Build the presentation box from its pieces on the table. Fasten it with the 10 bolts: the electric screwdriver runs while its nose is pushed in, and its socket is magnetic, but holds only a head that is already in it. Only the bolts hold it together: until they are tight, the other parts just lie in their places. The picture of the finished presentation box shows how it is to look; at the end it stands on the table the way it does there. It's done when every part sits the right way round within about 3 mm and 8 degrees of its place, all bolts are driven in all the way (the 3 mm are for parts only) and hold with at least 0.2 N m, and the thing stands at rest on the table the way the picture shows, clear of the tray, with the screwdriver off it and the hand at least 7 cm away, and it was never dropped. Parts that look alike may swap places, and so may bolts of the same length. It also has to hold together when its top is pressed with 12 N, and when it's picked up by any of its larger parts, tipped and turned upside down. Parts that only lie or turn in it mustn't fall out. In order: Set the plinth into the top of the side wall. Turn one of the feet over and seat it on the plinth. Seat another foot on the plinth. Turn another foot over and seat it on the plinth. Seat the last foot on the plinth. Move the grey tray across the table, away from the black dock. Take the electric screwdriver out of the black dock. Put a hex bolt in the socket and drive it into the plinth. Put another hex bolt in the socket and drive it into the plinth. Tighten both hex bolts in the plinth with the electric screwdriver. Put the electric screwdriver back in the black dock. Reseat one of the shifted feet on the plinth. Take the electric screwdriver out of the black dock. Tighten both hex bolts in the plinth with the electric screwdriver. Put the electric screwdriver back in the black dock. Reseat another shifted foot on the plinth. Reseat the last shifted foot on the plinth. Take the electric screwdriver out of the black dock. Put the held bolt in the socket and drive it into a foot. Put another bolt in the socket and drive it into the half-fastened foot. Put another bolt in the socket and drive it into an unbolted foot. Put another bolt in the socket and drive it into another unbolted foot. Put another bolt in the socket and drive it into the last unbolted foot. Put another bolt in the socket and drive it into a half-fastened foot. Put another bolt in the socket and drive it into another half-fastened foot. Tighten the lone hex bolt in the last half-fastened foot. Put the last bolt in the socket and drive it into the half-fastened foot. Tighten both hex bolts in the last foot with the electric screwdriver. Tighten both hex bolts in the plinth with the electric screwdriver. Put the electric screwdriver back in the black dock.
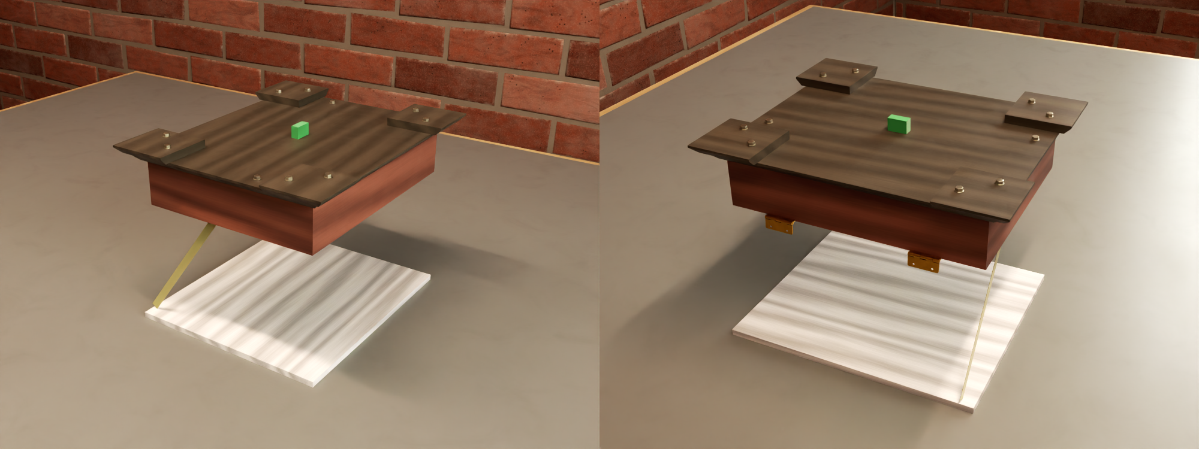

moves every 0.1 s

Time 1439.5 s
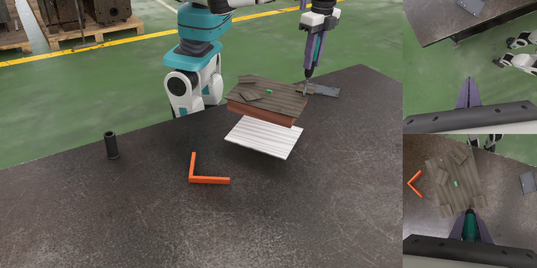C537 R589628510499600500580501560027e516577519 L626640698500600501404500472002e584592756

R501500501
R501499501
hold
hold
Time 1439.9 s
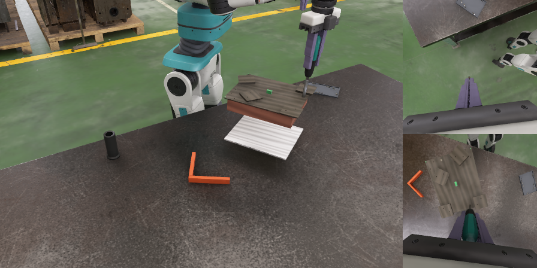C537 R589628510499600500580501560027e516577519 L626640698500600501404500472002e584592756

hold
hold
hold
hold
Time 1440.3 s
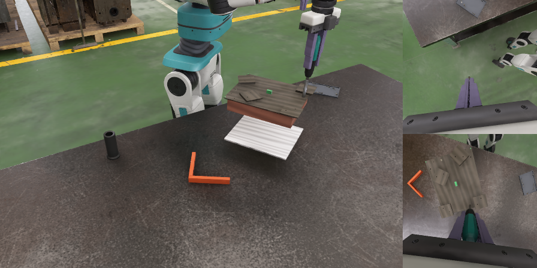C537 R589628510499600500580501560027e516576519 L626640698500600501404500472002e584592756

hold
hold
hold
hold
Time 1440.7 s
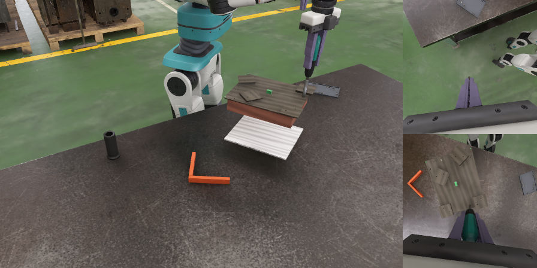C537 R589628510499600500580501560027e516576519 L626640698500600501404500472002e584592756

hold
hold
hold
hold
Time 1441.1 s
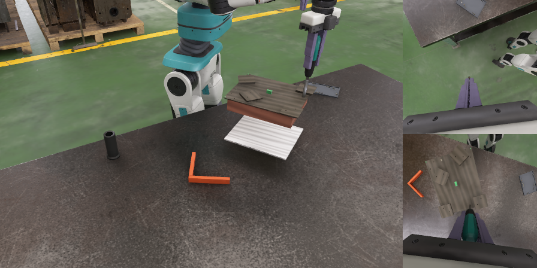C537 R589628510499600499580501561027e516576519 L626640698500600501404500472002e584592756

hold
hold
hold
hold
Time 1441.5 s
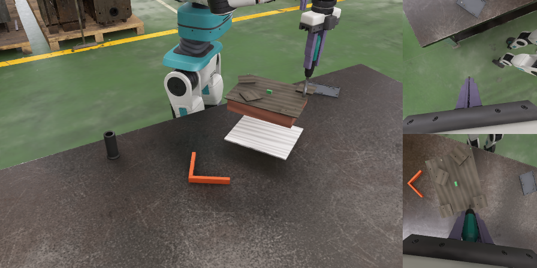C537 R589628510499600499580501561027e516576519 L626640698500600501404500472002e584592756

hold
hold
hold
hold
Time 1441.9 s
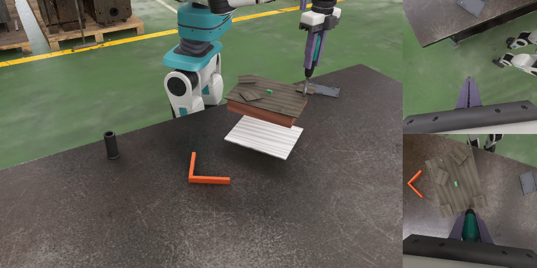C537 R589628510499600499580501561027e516576519 L626640698500600501404500472002e584592756

hold
hold
hold
hold
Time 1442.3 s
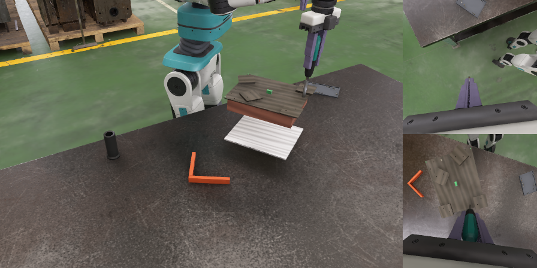C537 R589628510499600499580501561027e516576519 L626640698500600501404500472002e584592756

hold
hold
hold
hold
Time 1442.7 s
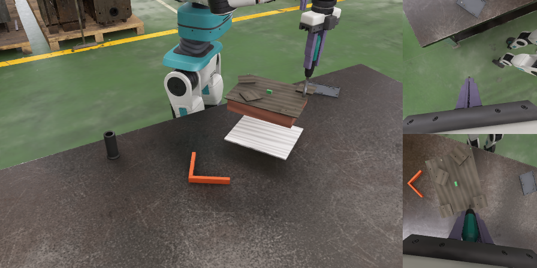C537 R589628510499600499580501561027e516576519 L626640698500600501404500472002e584592756

hold
hold
hold
hold
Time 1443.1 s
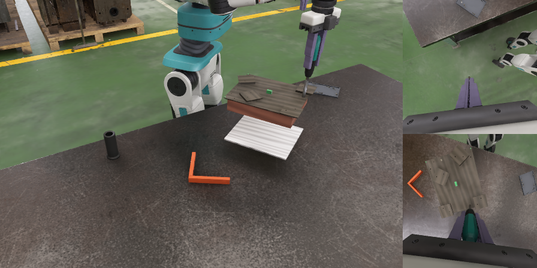C537 R589628510499600499580501561027e516576519 L626640698500600501404500472002e584592756

hold
hold
hold
hold
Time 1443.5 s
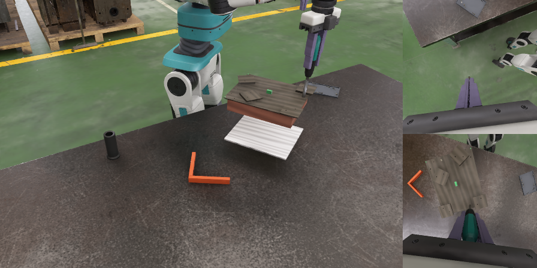C537 R589628510499600499580501561027e516576519 L626640698500600501404500472002e584592756

hold
hold
hold
hold
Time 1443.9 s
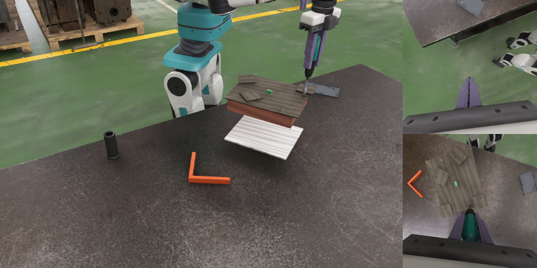C537 R589628510499600500580501561027e516576519 L626640698500600501404500472002e584592756

hold
hold
hold
hold
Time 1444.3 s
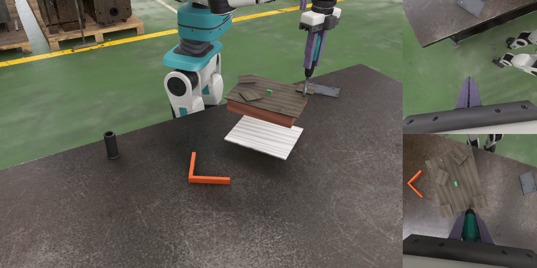C537 R589628510499600500580501561027e516576519 L626640698500600501404500472002e584592756

hold
hold
hold
hold
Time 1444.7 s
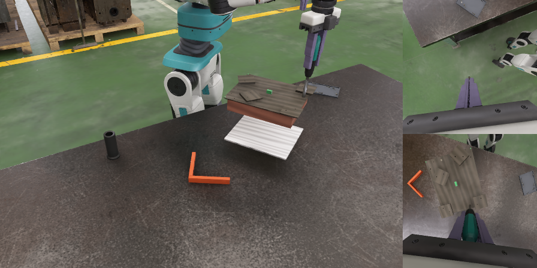C537 R589628510499600500580501561027e516576519 L626640698500600501404500472002e584592756

hold
hold
hold
hold
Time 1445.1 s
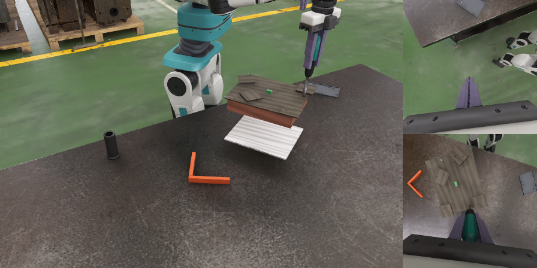C537 R589628510499600500580501561027e516576519 L626640698500600501404500472002e584592756

hold
hold
hold
hold
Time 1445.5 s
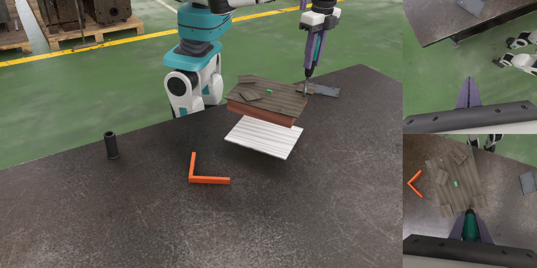C537 R589628510499600500580501561027e516576519 L626640698500600501404500472002e584592756

hold
hold
hold
hold
